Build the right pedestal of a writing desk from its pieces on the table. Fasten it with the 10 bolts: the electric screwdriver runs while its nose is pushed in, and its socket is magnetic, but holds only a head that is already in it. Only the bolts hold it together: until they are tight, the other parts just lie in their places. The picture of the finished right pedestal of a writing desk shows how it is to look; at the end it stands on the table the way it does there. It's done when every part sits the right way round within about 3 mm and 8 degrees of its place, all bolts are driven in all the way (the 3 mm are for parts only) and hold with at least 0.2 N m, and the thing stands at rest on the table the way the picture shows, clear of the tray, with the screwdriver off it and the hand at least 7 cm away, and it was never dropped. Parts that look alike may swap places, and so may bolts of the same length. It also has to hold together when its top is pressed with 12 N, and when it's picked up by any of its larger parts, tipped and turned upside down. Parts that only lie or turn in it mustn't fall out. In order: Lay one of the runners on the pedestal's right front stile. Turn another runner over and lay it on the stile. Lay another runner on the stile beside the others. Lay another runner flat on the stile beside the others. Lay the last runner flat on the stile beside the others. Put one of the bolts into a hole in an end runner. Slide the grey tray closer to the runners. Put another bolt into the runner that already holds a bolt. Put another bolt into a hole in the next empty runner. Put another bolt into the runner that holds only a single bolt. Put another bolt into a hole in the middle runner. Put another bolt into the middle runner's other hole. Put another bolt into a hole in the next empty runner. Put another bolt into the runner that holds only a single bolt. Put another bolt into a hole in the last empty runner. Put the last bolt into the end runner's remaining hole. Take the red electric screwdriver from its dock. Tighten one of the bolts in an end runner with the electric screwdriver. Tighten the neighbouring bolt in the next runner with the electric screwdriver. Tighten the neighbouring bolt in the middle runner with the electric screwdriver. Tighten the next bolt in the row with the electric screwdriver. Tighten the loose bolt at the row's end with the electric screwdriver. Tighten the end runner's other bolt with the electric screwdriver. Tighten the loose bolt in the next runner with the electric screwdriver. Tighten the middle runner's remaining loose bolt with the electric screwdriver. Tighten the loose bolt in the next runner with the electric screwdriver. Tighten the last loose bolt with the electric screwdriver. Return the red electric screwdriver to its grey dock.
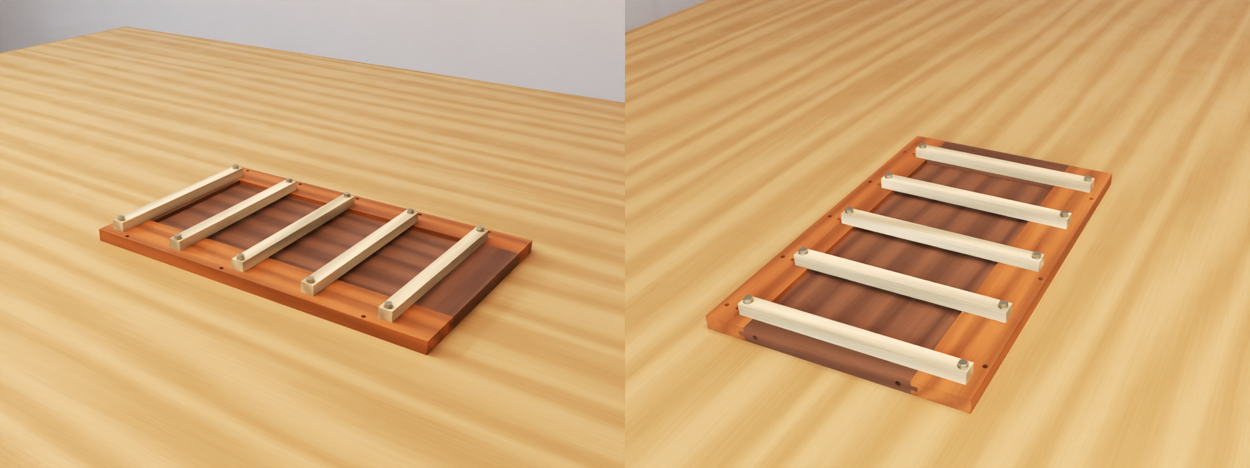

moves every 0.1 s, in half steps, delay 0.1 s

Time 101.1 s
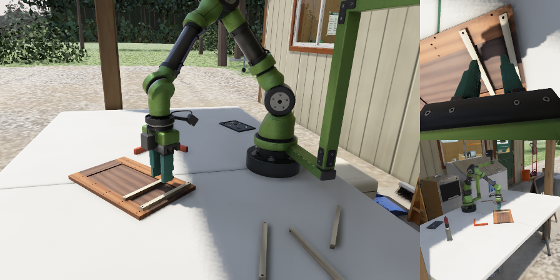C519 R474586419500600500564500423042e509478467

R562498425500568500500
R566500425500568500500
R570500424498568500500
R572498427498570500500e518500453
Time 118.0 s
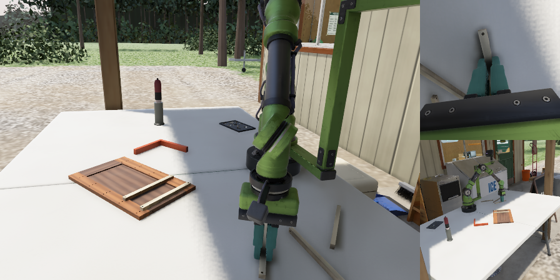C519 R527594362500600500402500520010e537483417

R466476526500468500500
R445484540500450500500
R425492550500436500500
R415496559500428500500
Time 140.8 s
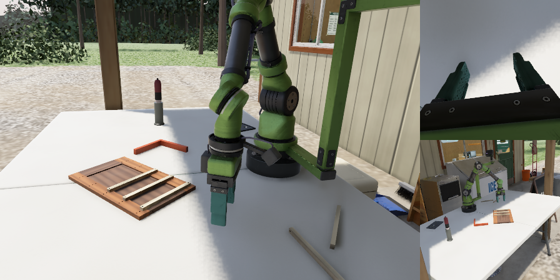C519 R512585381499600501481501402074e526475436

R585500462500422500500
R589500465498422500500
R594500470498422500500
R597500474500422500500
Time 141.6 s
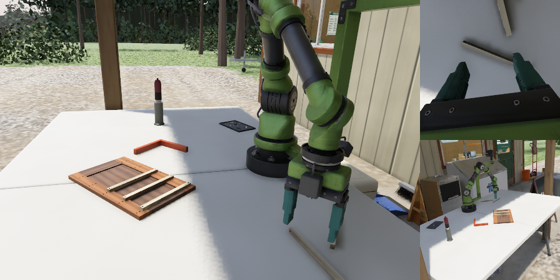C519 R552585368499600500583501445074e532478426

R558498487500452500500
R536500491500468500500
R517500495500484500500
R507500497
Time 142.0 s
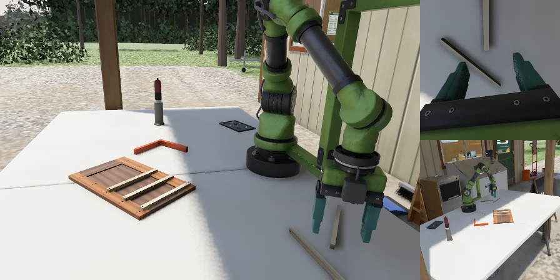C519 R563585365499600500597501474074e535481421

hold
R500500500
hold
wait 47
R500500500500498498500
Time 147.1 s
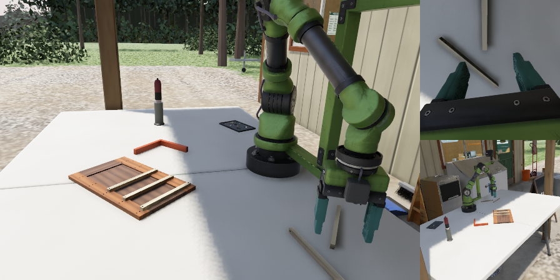C519 R563585365499600500597501475074e535481420

R498500498
R496500491500492500460
R491506474500478500460
R487512453500464500460e480534467
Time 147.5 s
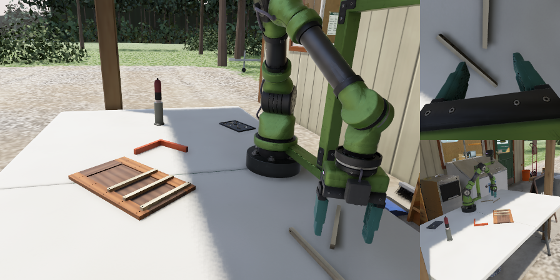C519 R562585364499600500598501480074e535481420

R483518433500448500500
R482522425498440500461
R484526436498446500500
R487522453500460500500
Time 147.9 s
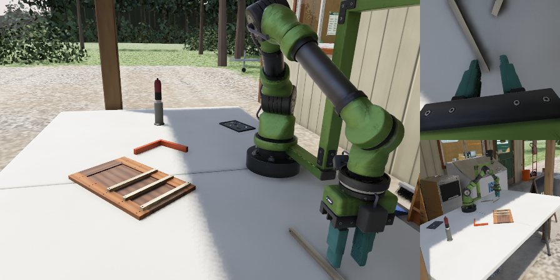C519 R559589350500600500598500517034e531491411

R493514474500478502500
R498508489498492502500
R498504498498498500500
hold
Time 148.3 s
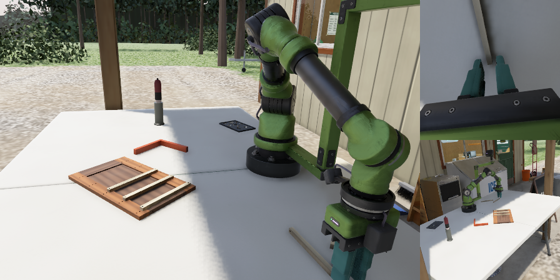C519 R558592345499600500595501532023e530496407

hold
hold
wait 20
R502506500
R502512500
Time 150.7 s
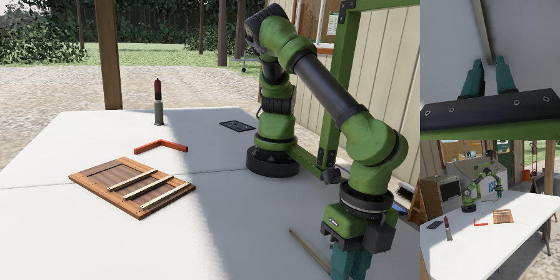C519 R558592345500600500595501531023e530496407

R500514500
R500512500500498500478
R500508500
hold
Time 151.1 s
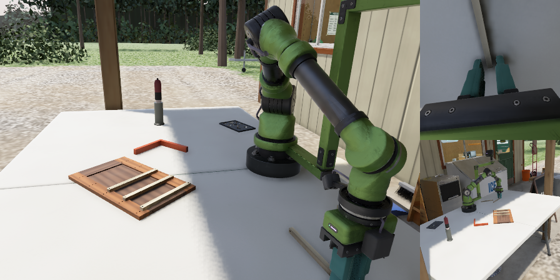C519 R558595345500600500595501532022e530498406

hold
hold
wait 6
Re522488500
hold
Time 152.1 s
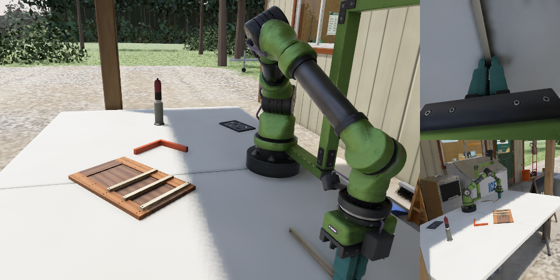C519 R558595345500600500595500532008e530498406

hold
hold
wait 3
R500498500
R500494500
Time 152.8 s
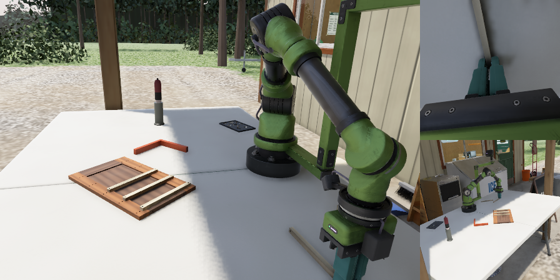C519 R558595345500600500595500532008e532496406

R498484500
R495476503502502500500
R482472507504504503500
R462474509505506505500
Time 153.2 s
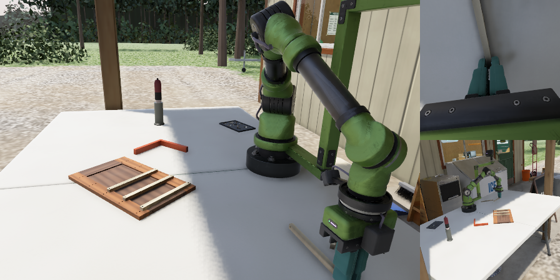C519 R557592345499600500595500532008e532495407

R436482514507510507500
R415492520508516512500
R404498524507518514500
R402500523509518514500
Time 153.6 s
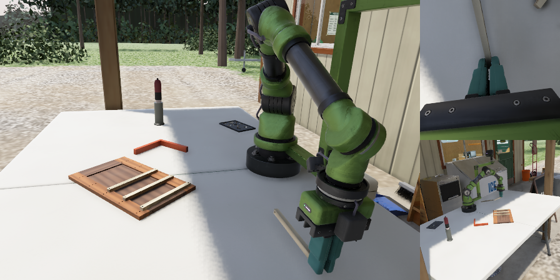C519 R545588348494600505597505524008e530492410

R399500525509518516500
R397498525509518516500
R399496527507518516500
R400496531507518516500
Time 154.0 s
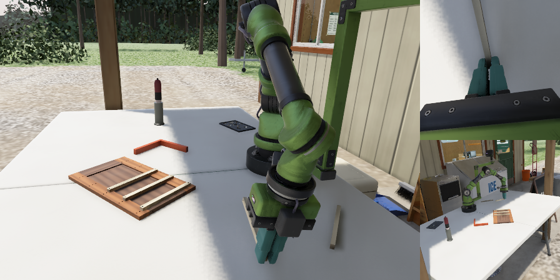C519 R523588353484598513598514512008e527491413

R401496535507518518500
R400498539507518518500
R400500539507518518500
R401502537505518517500
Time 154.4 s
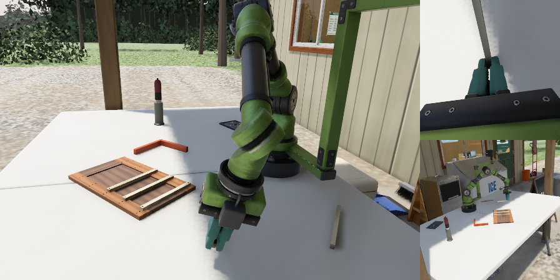C519 R502587361475595520597526499008e523491415

R402500540504516519500e476508507
R402498542504516519500
R404496544505516517500
R406496551505514517500
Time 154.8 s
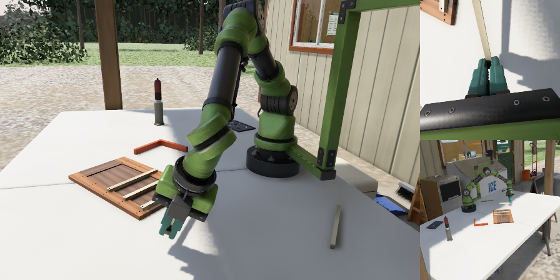C519 R480587369466590527592538488008e518493416

R410496555503514517500
R410498555503514517500
R410500555502514519500
R410502555502512519500
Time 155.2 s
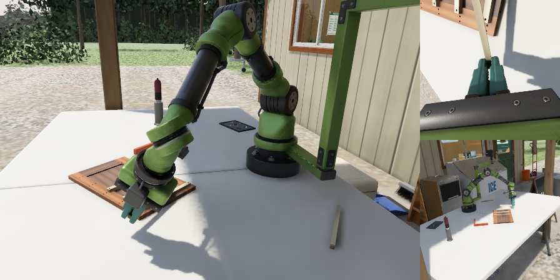C519 R460586381458584534584550480008e514494418

R411500556500512518500
R415500559500512518500
R418500563501512516500
R422500572501512516500
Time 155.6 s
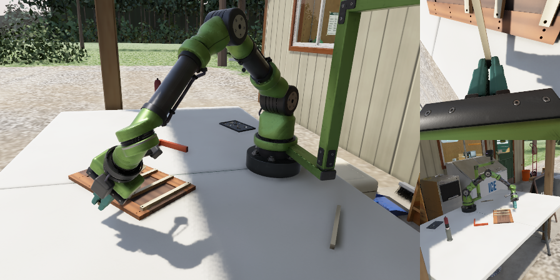C519 R441587393451578539575561473008e509496420

R426500577501512516500
R428500575501510516500
R428498575501510516500
R428496577501510516500e471512523
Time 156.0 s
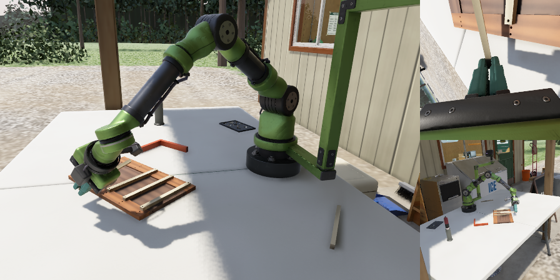C519 R425587409445571544564569467008e504498423

R430498576501508516500
R435500569501508516500
R448506555499506514500
R463514544500506510500
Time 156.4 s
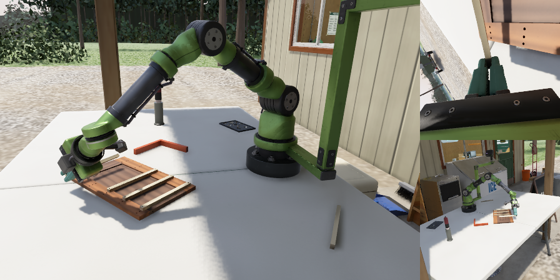C519 R410586425440564548553576463008e498502428

R477514526498502508500
R489512512
R497510504500500500500
hold
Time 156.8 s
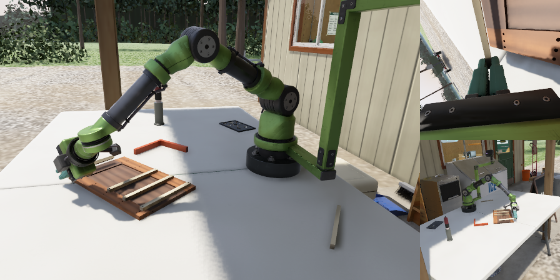C519 R404589431438561549548579462008e495505429

hold
hold
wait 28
R502502500
R502506500
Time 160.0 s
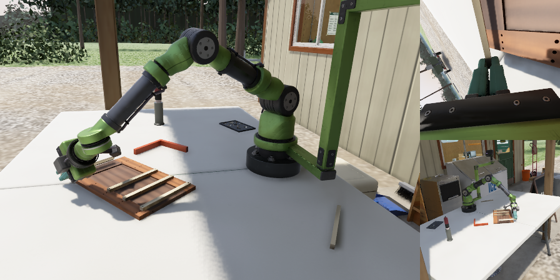C519 R404590431438561549548579462008e495506428

R500510500
R500510500
R500508500
R500508500
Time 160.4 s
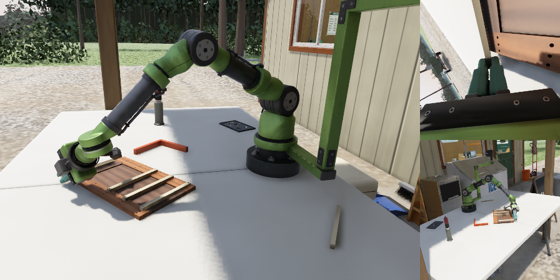C519 R405592431438561549548579462008e495507428

R500508500
hold
R500500500
hold
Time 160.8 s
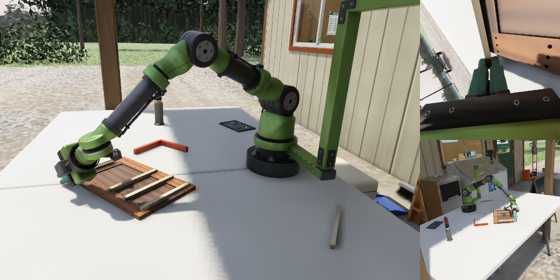C519 R404592431438561549548579462008e495507428

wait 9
R500500500500500500514
R500500500500500500506
hold
hold
hold
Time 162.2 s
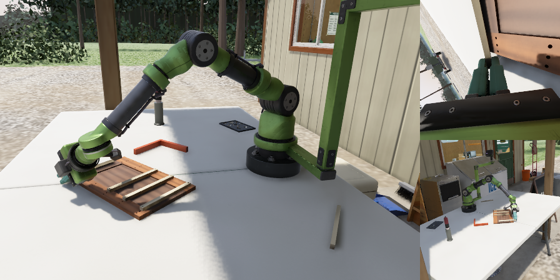C519 R404592431438561549548579462008e494507428

hold
hold
R502498498
R505494495
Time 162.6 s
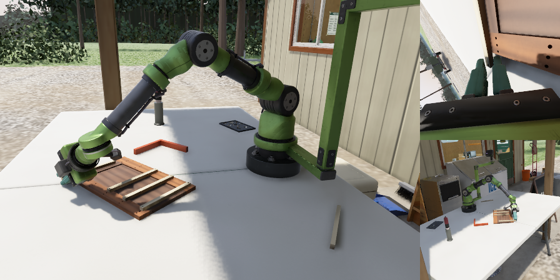C519 R404592431438561549548579462014e494507428

R510488492
R512484490
R512486492
R508490491
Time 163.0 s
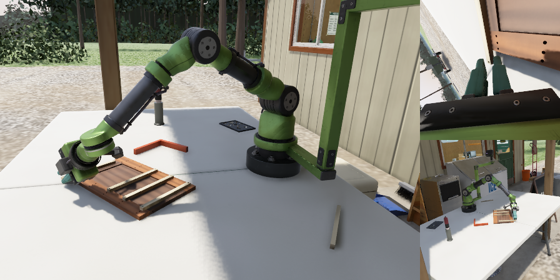C519 R406590430438561549548579462014e496505427

R505490495
R502490498500500498512
R504492509495500493500
R509492516487500485500
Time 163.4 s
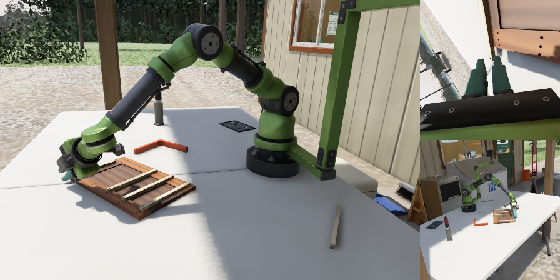C519 R408588429438562549548579462014e497503427

R517494530479500473500
R524500543471500462500
R526506552464500454500
R530510555461502449500
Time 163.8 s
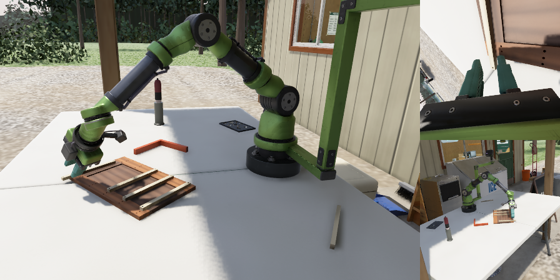C519 R411587435452578539562562451026e496496440

R530512555461500449500
R528512553461500451500
R524510543465500460500
R518510530473500470500
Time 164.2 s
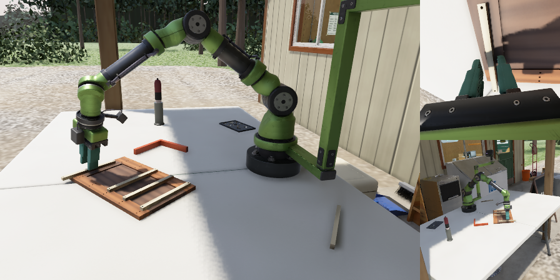C519 R417589446484598514576521439026e491496462

R511510518485500481500
R504506509494500491500
R501504504
hold
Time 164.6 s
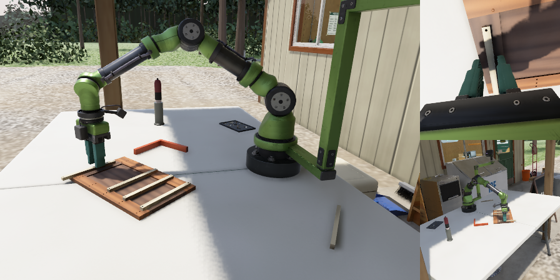C519 R420591451500600500578501438026e488500470

hold
hold
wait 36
R500500500500500498492
R502500498500502498500
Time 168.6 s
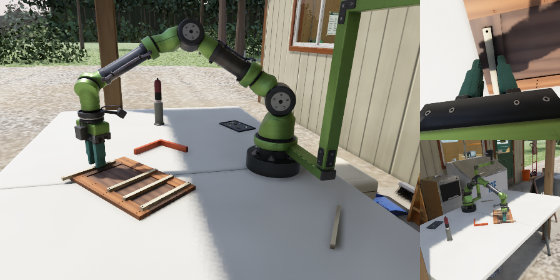C519 R420591451500600501578501437026e488500470

R502502498500506500500
R502504498500506500500
R502504498500504500500
R502508498
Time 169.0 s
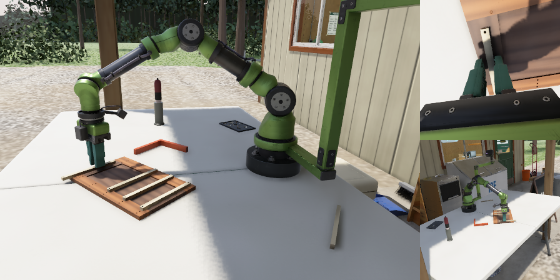C519 R420591451500600501576500435018e488500470

R500510500
R500510500
R500510500
R500510500
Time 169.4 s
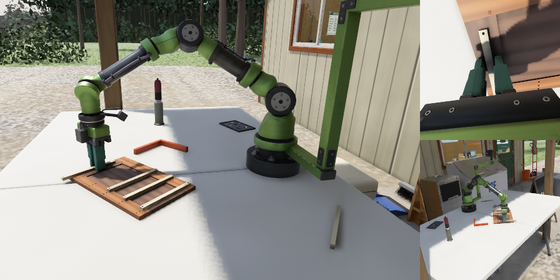C519 R421593451500600501576500435018e487501470

R500508500
R500500500
hold
hold
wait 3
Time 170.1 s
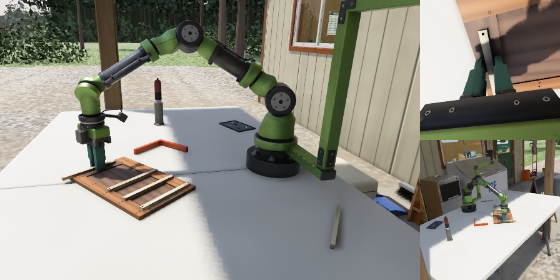C519 R421594451500600501576500435018e487501470

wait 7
R500498500
R500496500500502500482
hold
hold
hold
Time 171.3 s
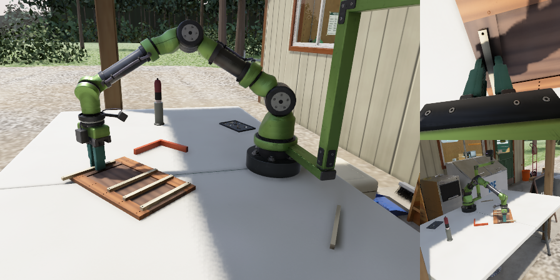C519 R421593451500600501575500434011e487501470

hold
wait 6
Re502496488
hold
hold
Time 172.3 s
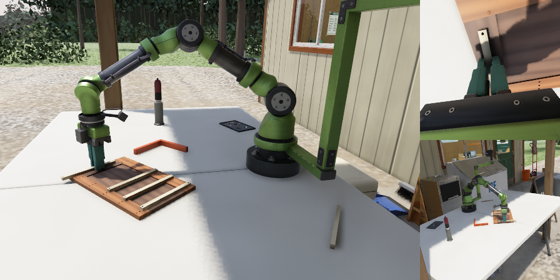C519 R421593451500600501575500434010e487501469

hold
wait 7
R500496500
R500490500
R502480498
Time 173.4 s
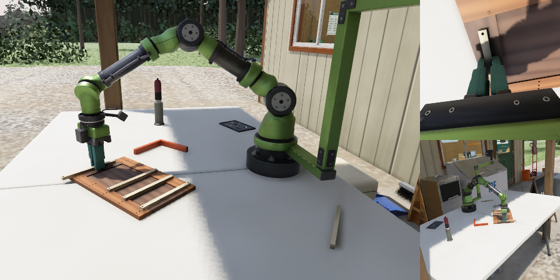C519 R421593451501600501575500434010e487500468

R511474498500498500500
R529476496
R551484492500498500500
R572494488500496500500
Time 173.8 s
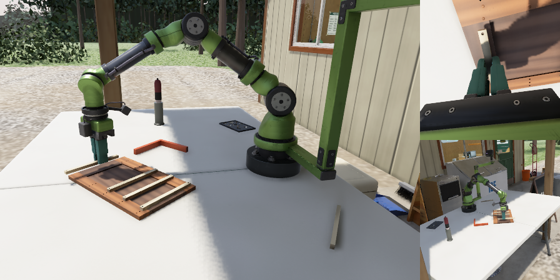C519 R425588450500600501576500435010e490496469

R583504484
R573512484498496498500
R556516487498496498500
R532516494
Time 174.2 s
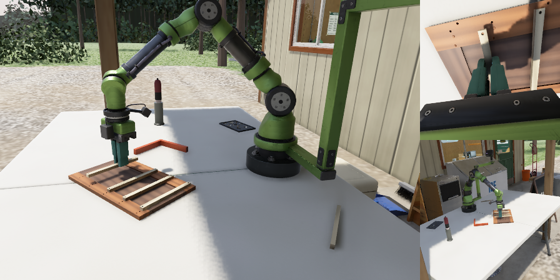C519 R441589447500600500578500437010e499486469

R513514496
hold
hold
R500500500
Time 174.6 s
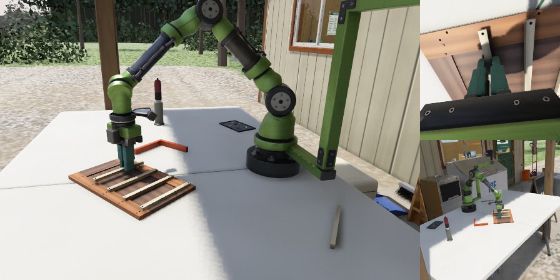C519 R443591446501600500578499437010e500486469

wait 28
R500502500
R498506502502500502500
R498508502
R500508502
R500508500
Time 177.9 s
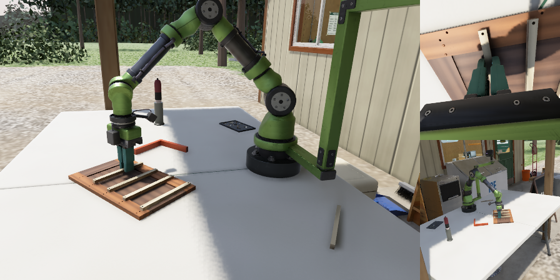C519 R443592446500600501578501437010e499486468

R500508500
R500510500
R500512500
R500500500
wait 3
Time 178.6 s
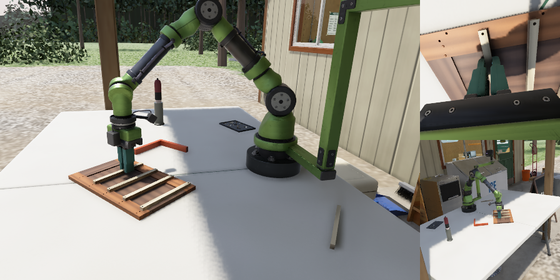C519 R443593446500600501578501437010e499486468

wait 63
R500500500500500500515
R500500500500500500510
hold
hold
hold
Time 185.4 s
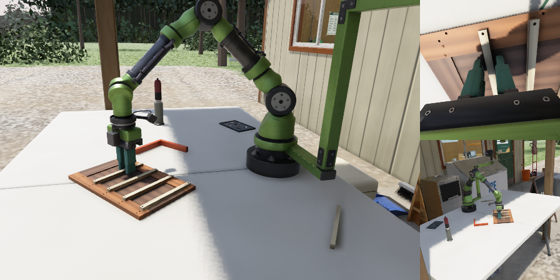C519 R443593446500600501578501437025e499486468

hold
R500498500
R500494500
R500488500
R502478498
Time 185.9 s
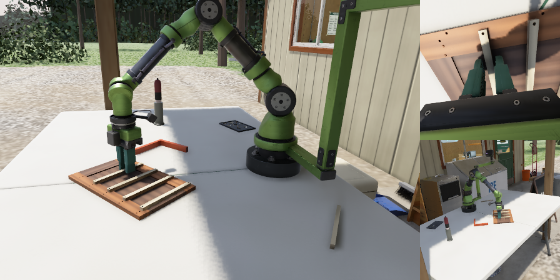C519 R443593446500600501578501437020e499486468

R507472493500502500540
R518474479500504500540
R532480461500508500540
R550486441500510500540
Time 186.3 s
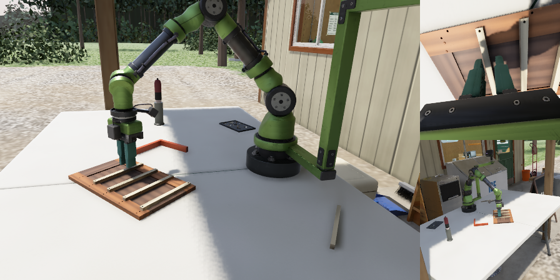C519 R445588444500600501577501436023e503483467

R563492427500512498536
R568498422500514498500
R569500420500514500500
R571500420500514500500
